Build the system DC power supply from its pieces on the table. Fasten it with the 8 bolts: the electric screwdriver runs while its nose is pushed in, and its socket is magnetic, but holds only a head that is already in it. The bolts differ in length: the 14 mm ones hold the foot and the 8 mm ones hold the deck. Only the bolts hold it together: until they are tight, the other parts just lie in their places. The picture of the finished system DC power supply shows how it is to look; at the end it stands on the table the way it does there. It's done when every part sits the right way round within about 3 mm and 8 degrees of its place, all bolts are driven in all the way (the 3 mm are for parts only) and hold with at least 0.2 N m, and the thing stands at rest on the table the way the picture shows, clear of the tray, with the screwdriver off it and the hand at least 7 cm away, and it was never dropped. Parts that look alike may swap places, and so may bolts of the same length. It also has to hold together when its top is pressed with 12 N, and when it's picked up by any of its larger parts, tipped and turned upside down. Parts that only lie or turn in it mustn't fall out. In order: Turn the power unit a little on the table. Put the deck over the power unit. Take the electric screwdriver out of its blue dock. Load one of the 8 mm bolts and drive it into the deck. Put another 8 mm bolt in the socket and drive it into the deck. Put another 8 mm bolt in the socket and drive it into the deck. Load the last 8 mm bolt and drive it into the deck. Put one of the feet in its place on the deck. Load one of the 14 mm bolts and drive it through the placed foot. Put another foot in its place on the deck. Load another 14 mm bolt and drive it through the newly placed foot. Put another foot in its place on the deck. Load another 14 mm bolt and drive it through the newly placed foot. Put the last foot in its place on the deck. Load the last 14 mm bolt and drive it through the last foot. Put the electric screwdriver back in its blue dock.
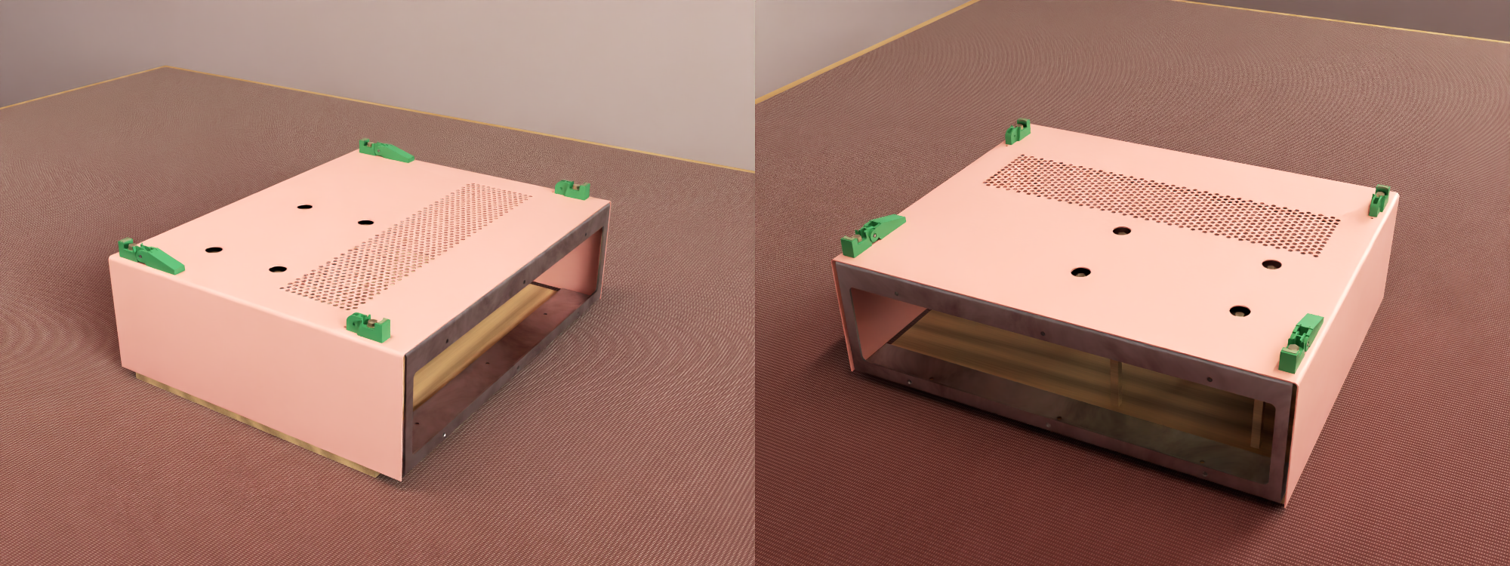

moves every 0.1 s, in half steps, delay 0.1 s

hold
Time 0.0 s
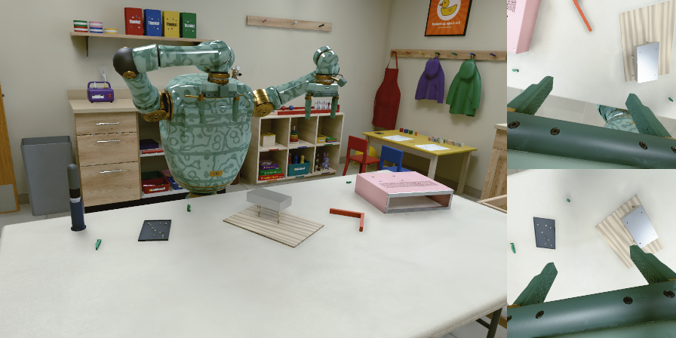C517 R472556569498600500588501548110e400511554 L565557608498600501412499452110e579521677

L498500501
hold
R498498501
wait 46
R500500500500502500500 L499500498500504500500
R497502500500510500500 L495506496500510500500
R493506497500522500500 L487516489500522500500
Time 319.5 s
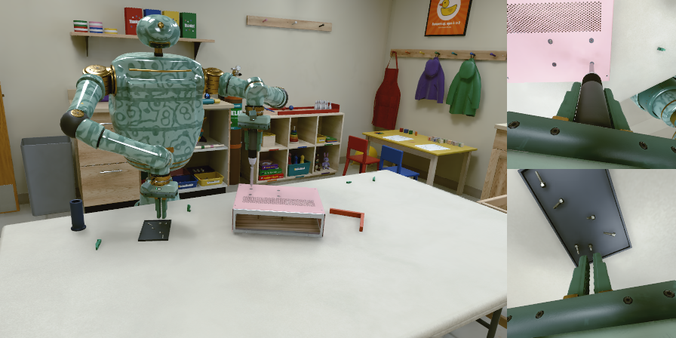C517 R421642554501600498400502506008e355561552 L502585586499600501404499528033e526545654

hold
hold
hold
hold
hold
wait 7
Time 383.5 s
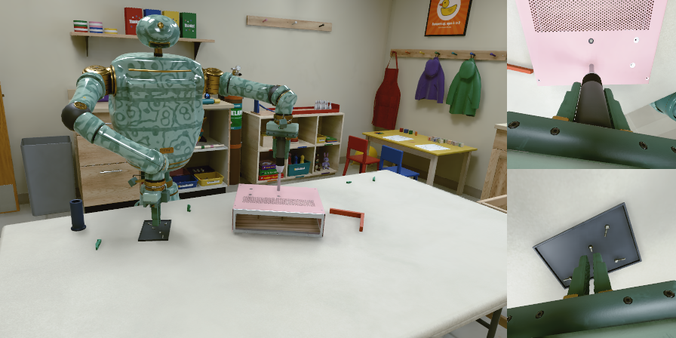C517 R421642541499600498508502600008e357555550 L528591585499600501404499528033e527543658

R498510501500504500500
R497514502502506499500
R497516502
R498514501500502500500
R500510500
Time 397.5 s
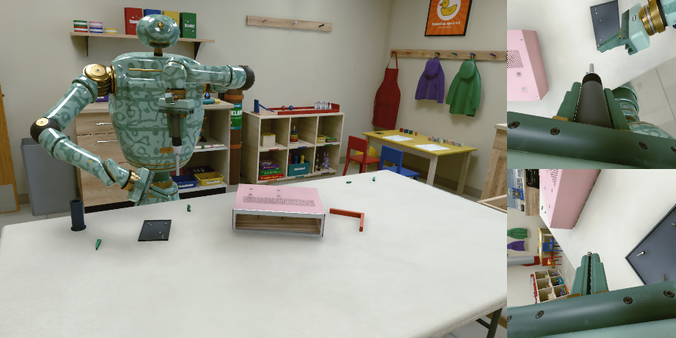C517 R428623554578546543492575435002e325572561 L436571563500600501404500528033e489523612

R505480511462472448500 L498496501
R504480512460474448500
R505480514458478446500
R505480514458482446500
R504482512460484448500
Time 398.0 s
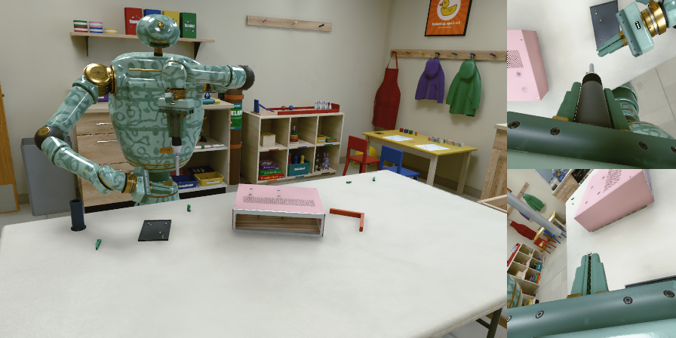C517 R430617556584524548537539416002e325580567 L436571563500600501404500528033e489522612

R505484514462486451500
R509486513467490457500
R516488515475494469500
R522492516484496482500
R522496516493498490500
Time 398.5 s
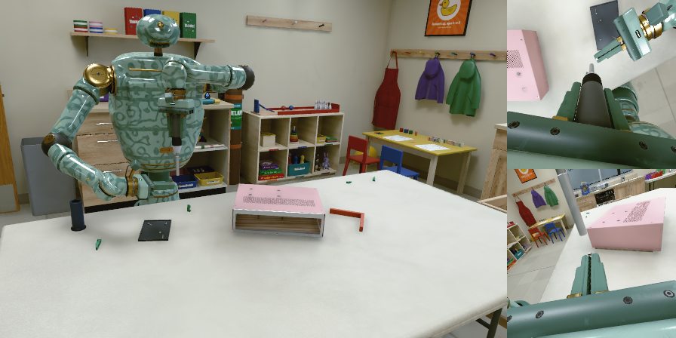C517 R433614560586509551551502414002e328586571 L436571563500600501404500528033e489522612

R515498511
R509498509
hold
hold
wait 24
L498506501
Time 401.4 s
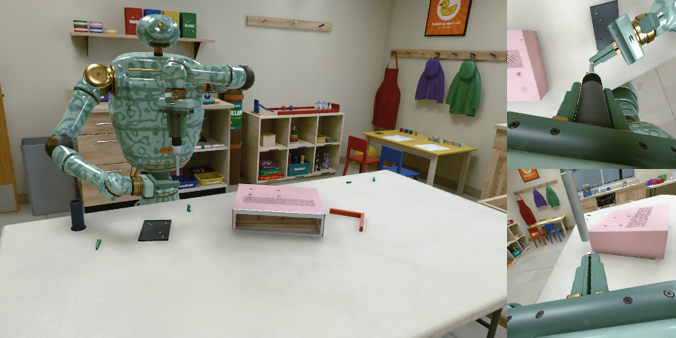C517 R435614561586508551551500414002e329587571 L436571563500600501404500528033e489522612

L498514501
L498520501e503524498
Re498498494 L501518502
R500498500 L501516502
L501506502
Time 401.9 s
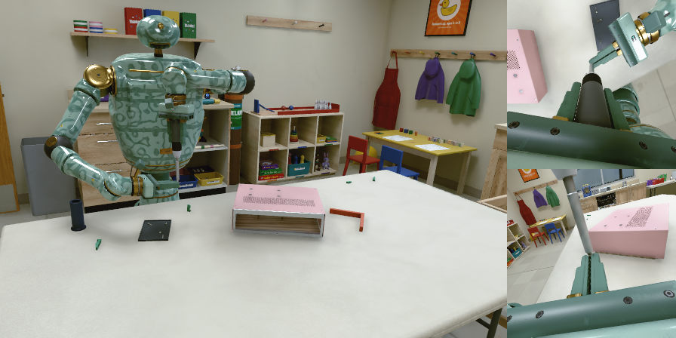C517 R435614561586508551551500414002e329586571 L436576563500600501404500528033e489527612

L500504503
R500496500499500498500
L500502500500500500500
hold
hold
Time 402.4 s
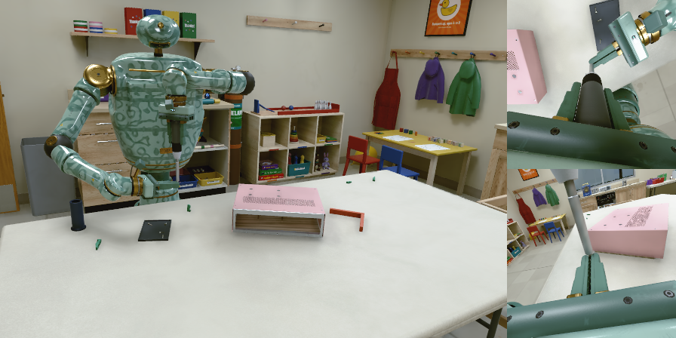C517 R435614561586509551551500414002e329586571 L436576563500600501404499528033e489527612

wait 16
L500500503
L500498503
L500496503
L500496503
L498498501
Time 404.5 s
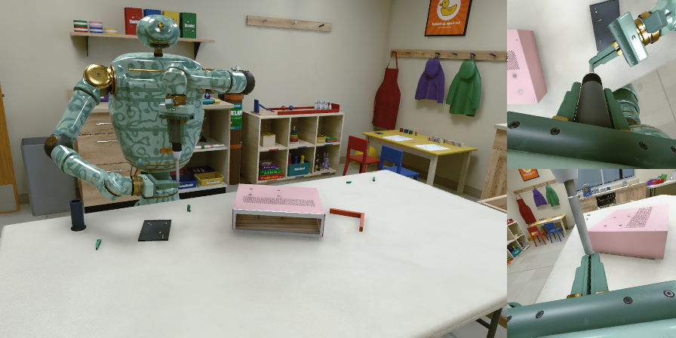C517 R436613561586508551551499414002e329586571 L436576564500600501404499528033e490527612

L498504501
L500510500
L498514501
L500514503
L500512503
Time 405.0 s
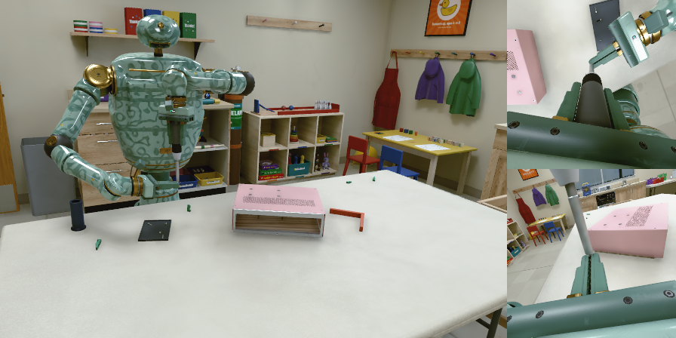C517 R435614561586509551551500414002e329586571 L436577563500600501404500528033e489528612

hold
L500502503
L500498503
L498496501
L498496501
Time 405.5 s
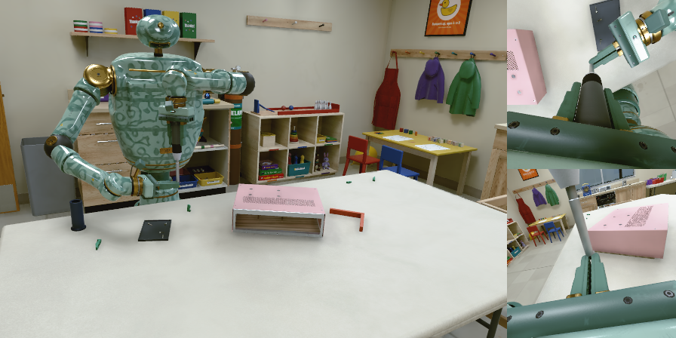C517 R435614561586509551551500414002e329586571 L436577563500600501404500528033e489527612

hold
hold
hold
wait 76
R501498502500500500514
R501498502500500500512
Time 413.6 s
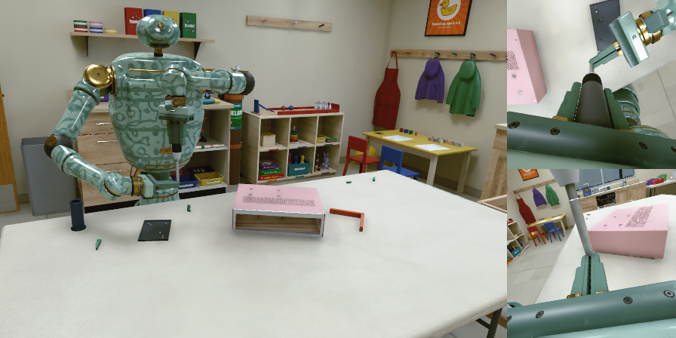C517 R435614561586509551551500414002e329586571 L436577563500600501404500528033e489527612

hold
R498500501
hold
R496498501
R492498499
R485498493503500500500
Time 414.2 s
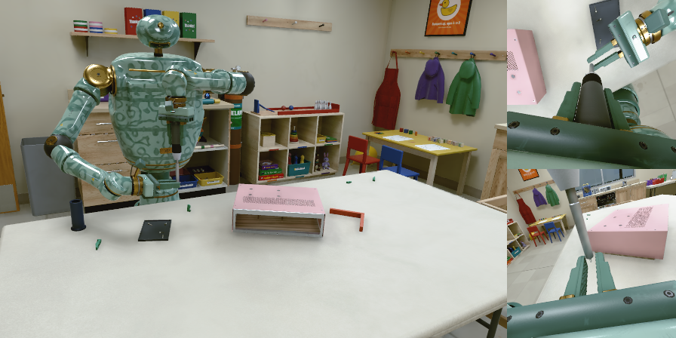C517 R435613561586509551551500414014e328586571 L436577563500600501404499528033e489528612

R479498488505500504500
R471502481512502513500 L504496502
R471506477519506523500 L512494503
R470508472529510533500 L529494506
R472510471538512542500 L549496509
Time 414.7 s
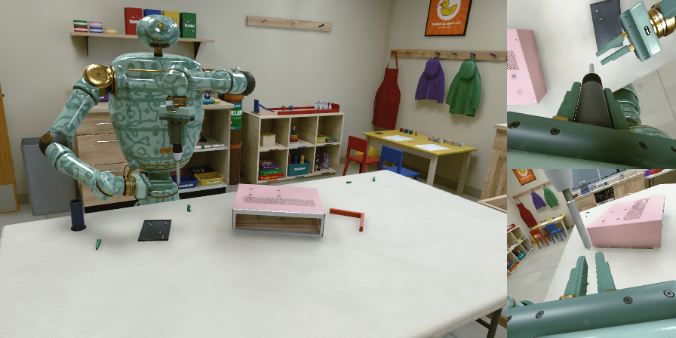C517 R429614556586513549547516413014e324582568 L438577564500600501404499528033e492527613

R470514470543514545500 L571500513
R469516468543516545504 L587506514
R468516469541520547500 L597510514
R468516469542522548507 L601510516e558524549
R467518472544526547500 L599510517
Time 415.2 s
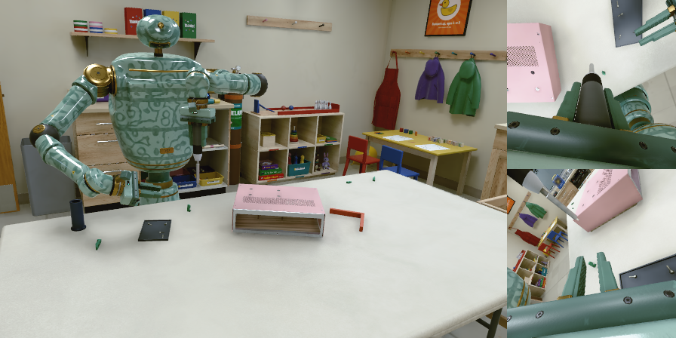C517 R420619548584530545518562424026e319574564 L459579567499600501404499528033e507531624

R467518472543528545508 L598510515
R466518470543530545500 L595512512
R465516466544534547508 L595512508
R464516464542538548500 L594510511
R464516464541540547508 L589506514
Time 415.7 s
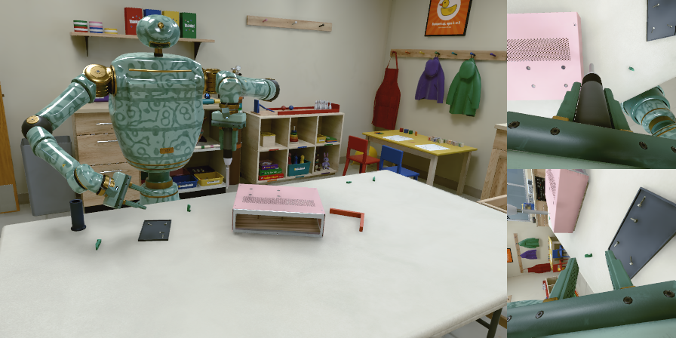C517 R411624540579548537468585458041e316567561 L485582570499600501404499528033e517536636

R464516464540542545500 L574508513
R464516464541546542508 L556512509
R463516463539548541500 L534510503
R462514461537550540507 L516506501
R461512464534552540500
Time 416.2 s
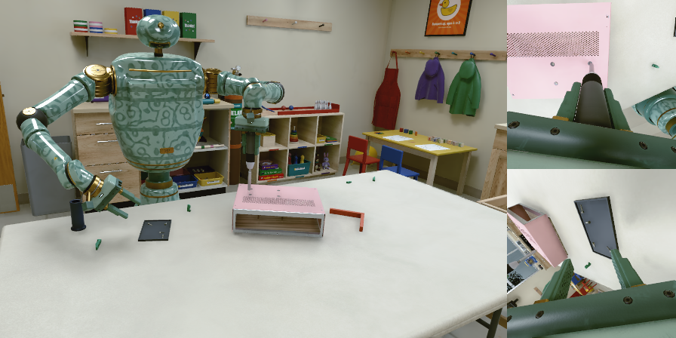C517 R401628531570566528430570510065e315560558 L501585572500600501404499528033e520538641

R461512464533554538503
R461514464531556536500
R463516463530558535500
R463516463528560532500
R461516464527562530500
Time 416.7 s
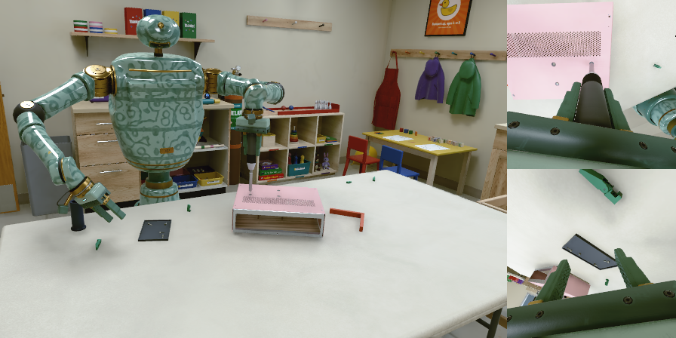C517 R391632521557580517432535564067e315556557 L501586572500600501404499528033e520538641

R461516464524564530500e504480492
R464516464522564526500
R468516469519558523500
R471518477514550519500
R478518484509536513500
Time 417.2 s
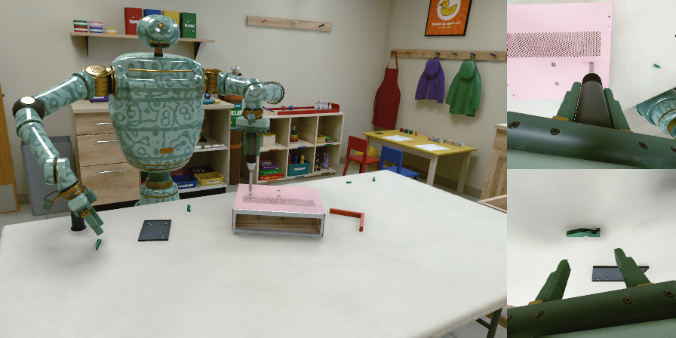C517 R382636513543590506473506596067e316553555 L501586572500600501404499528033e520538641

R486520491506522508500
R492516496504510505500
R497510500
hold
R500500500
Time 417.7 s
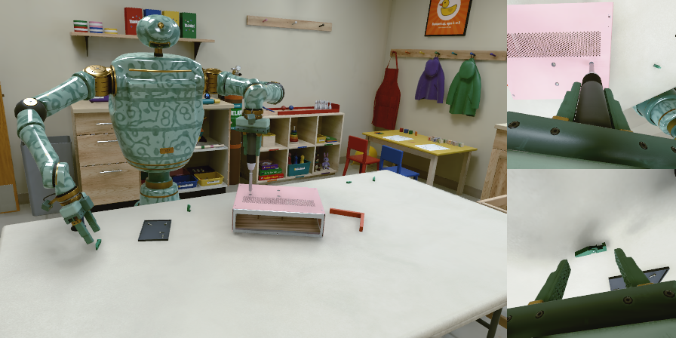C517 R380640511539592504487501599067e318554555 L501586572500600501404499528033e520538641

hold
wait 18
L500500500
L500506500
L500508500
L498508501
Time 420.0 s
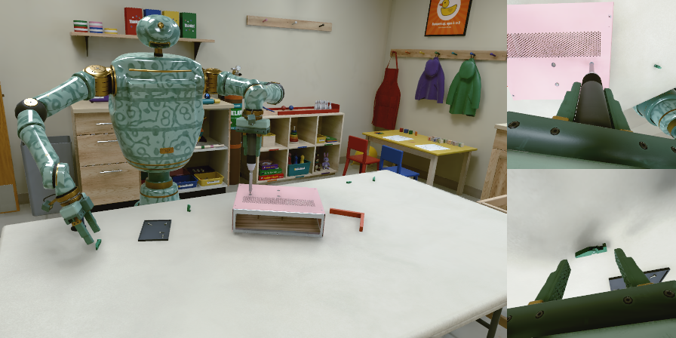C517 R380640511539592504487501599067e318554555 L501587571500600501404499528033e520539641

L498508501
L500506503
L500502503
L500500503
hold
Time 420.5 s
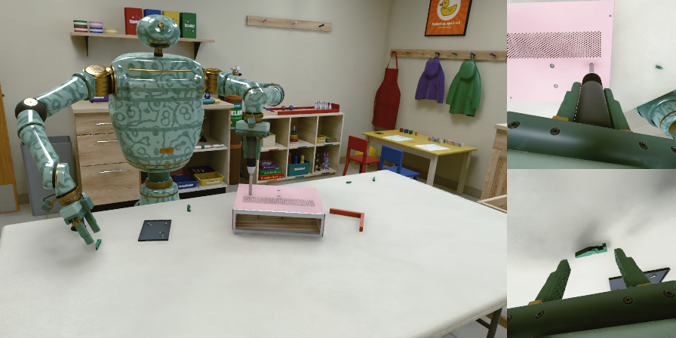C517 R380640511539592504487501599067e318554555 L501589572500600501404499528033e520540641

hold
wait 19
L498498501
L498502501
L498504501
L500504503
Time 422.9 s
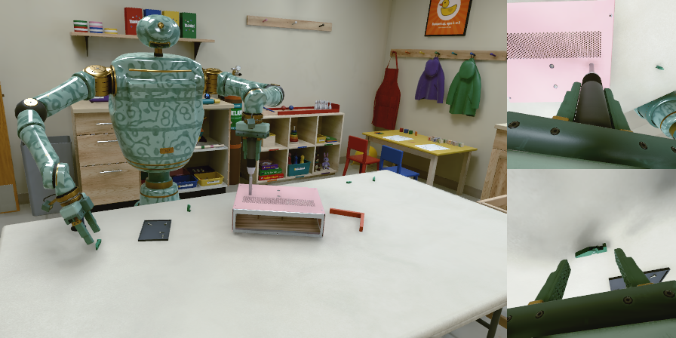C517 R380640511539592504487501599067e318554555 L501590572500600501404500528033e520541641

L500506503
hold
L500506500
hold
hold
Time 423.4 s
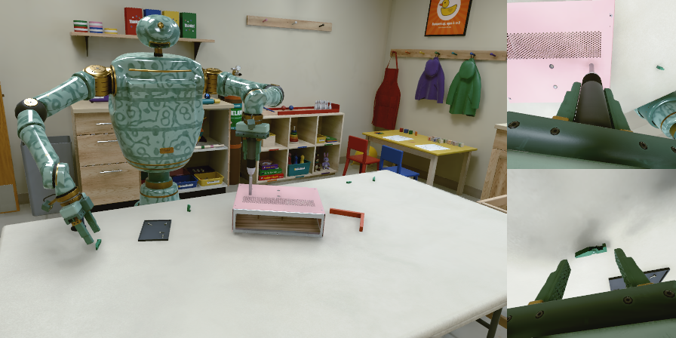C517 R380640511539592504487501599067e318554555 L501590571500600501404499528033e520541641

L500506503
hold
hold
hold
L500506500
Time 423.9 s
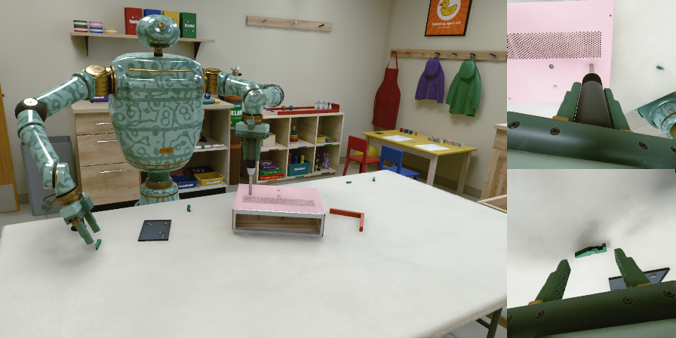C517 R380640511539592504487501599067e318554555 L501590572500600501404500528033e520541642

hold
hold
L500506503
hold
hold
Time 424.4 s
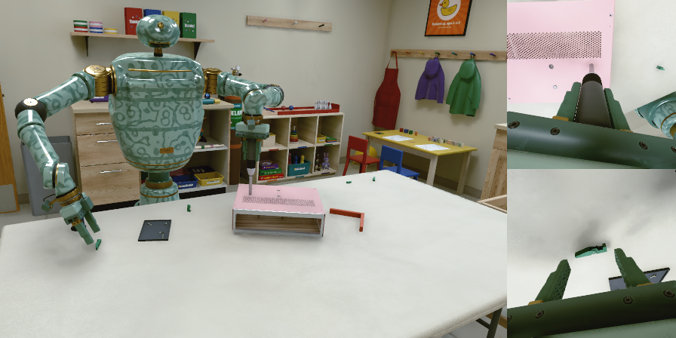C517 R380640511539592504487501599067e318554555 L501591572500600501404500528033e520541642

hold
hold
Le503488500
hold
L500506500
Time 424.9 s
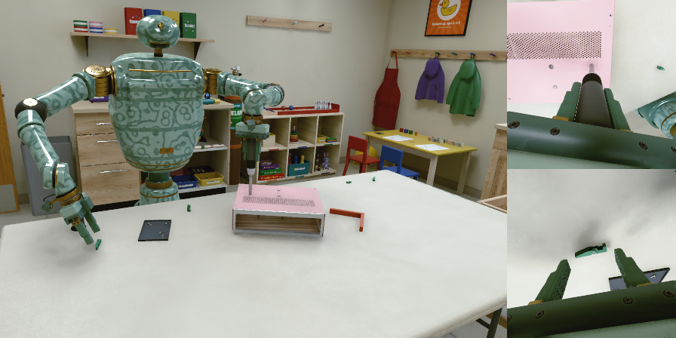C517 R380640511539592504487501599067e318554555 L501591572500600501404500528033e521540642

hold
hold
R501500502 L500506503
hold
hold
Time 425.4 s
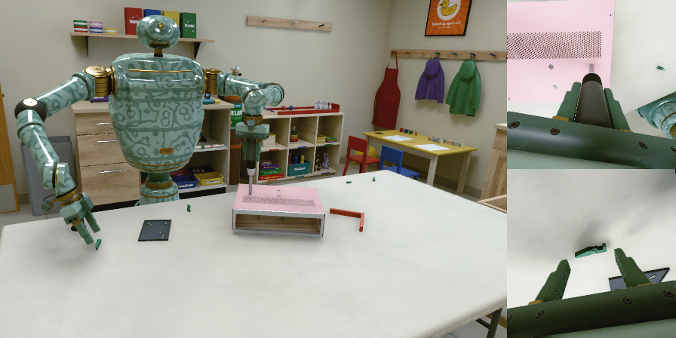C517 R380640511539592504487501599067e318554555 L501591572500600501404500528033e521540641

L501508502
hold
hold
hold
hold
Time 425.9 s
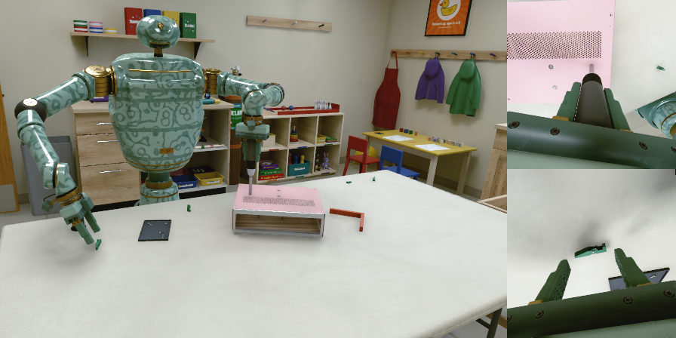C517 R380640511539592504487501599067e318554555 L501591572500600501404499528033e521540642

hold
hold
hold
L498508501
hold
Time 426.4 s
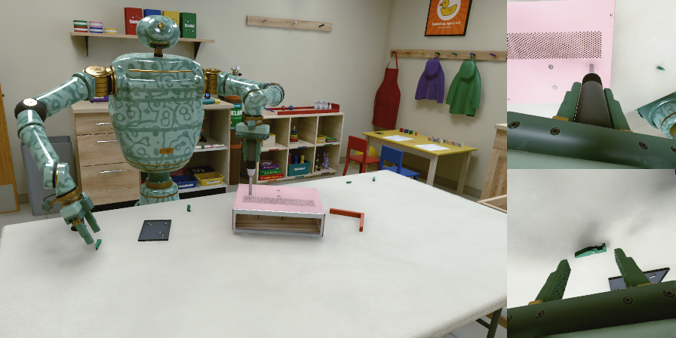C517 R380640511539592504487501599067e318554555 L501591571500600501404499528033e521540641

hold
hold
hold
hold
hold
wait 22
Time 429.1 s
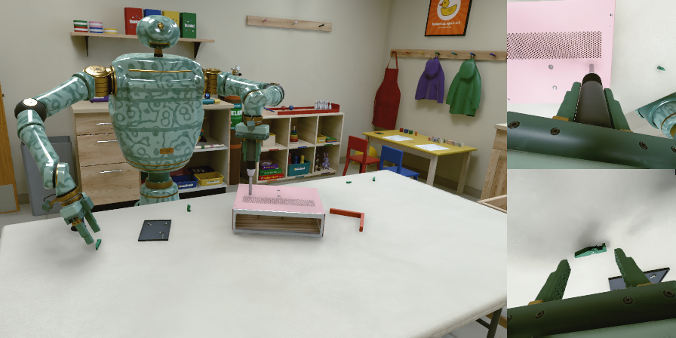C517 R380640511539592504487501599067e318554555 L501591571500600501404500528033e520540641

hold
hold
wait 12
R500500500500500500497
R500504500
R503508500500500500497
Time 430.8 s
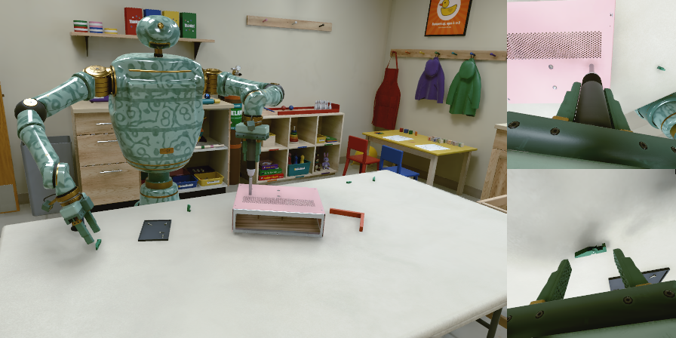C517 R380640511539592504487501599064e318554555 L501591571500600501404500528033e520540641

R506514501
R506520501
R504522502
R503520500
R502514499
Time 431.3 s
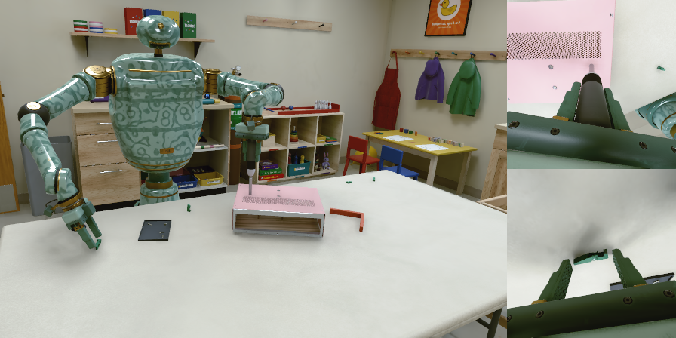C517 R381645511539592504487501599061e321557555 L501591571500600501404500528033e520540641

R499510498
R499506498
hold
hold
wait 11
R500500500498500501494
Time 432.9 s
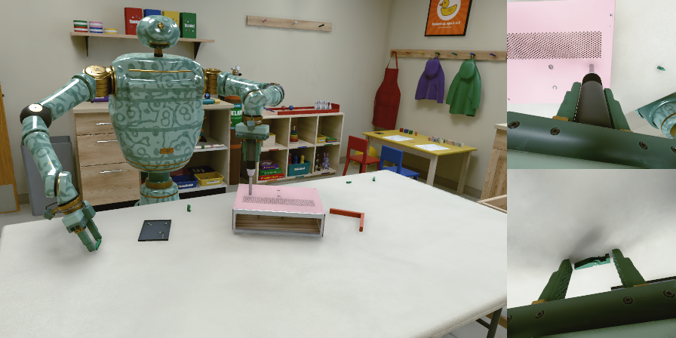C517 R381647511539592504487501599062e322558555 L501591571500600501404500528033e520540641

hold
hold
R500500500500500500460
R500500500500500500460
R500500500500500500490
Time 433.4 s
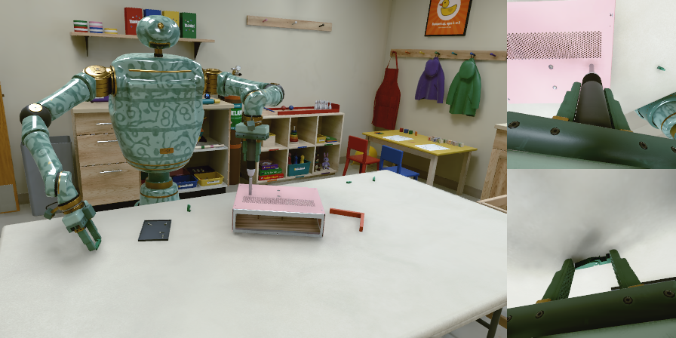C517 R381647511539592504487502599054e321558555 L501591571500600501404500528033e520540641

R502500499500500500490
R502500499500500500490
hold
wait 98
L501504502
R500494503 L501502502
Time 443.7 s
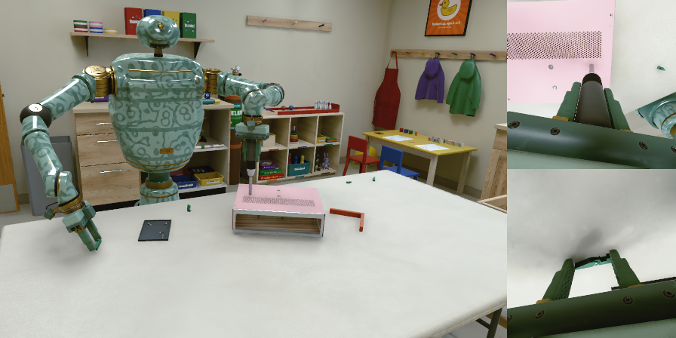C517 R381647511539592504487502599054e322558555 L501591571500600501404500528033e521540641

R504486505499496498500 L501496502
R511476509496488495500 L501488504
R521472515493476493500 L500482510
R532470524486458488500 L499470523
R542472531481444484500 L499468540
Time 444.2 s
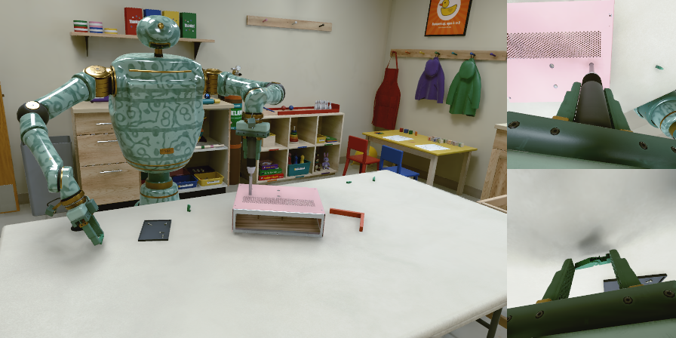C517 R385641513543590506469509595054e319556555 L501588573500600501404499528033e522538643

R551474537478434479500 L497472554
R554478540475428476500 L497478567
R555480542471428474500 L498478578
R553480543470430472500 L498476586501500502500
R553476543466430470500 L497474588
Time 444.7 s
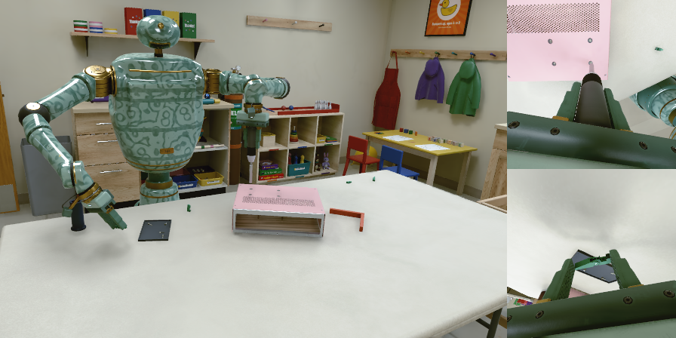C517 R398636523554583516425539553054e321558555 L500582591500600500404500528033e528533658

R553474543465432469500 L497474584
R555474542464434467500 L498480576
R555474542463434465500 L496486562
R555476542461436464500 L497490544
R556476543460438462500 L500494527
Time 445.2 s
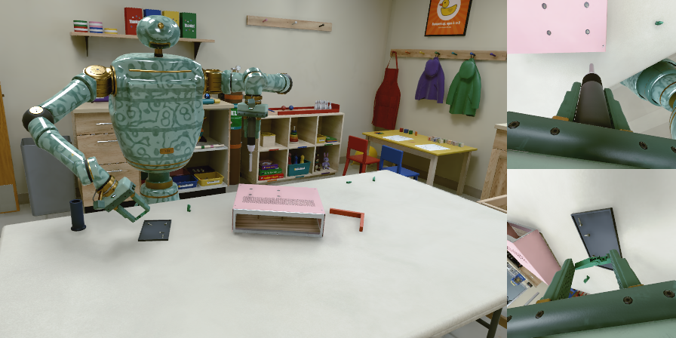C517 R413630533565572526429569486054e324562555 L500578609499600501404499528033e531531674

R554476540457442462500 L499496513
R553476538456444460500
R553474538455444459500
R554472540454446457500
R554472540453448455500
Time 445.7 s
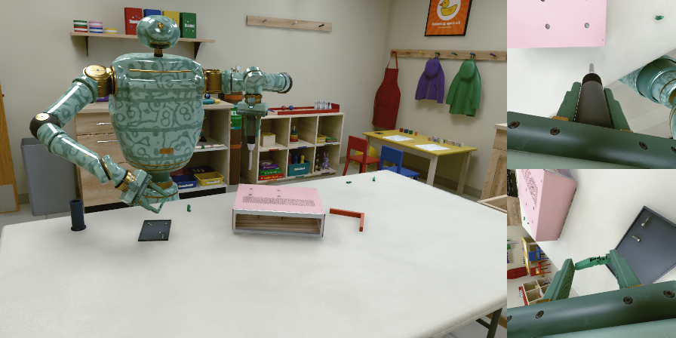C517 R428623543572559535478569431054e329567556 L500577610499600501404499528033e531531675

R554474540453452455500
R554476540451454454500
R551478540450456452500
R548478539450460452500
R544480537455464456500
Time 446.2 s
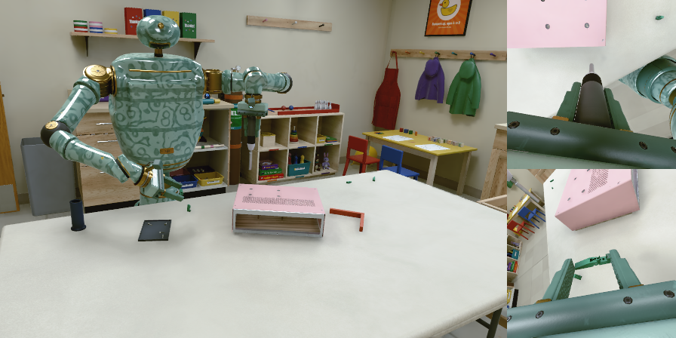C517 R443617553578545544534527410054e336574559 L500578610499600501404499528033e531531675

R537488530464472464500
R525496521474482474500
R513502511485490486500
R504504505494496495500
hold
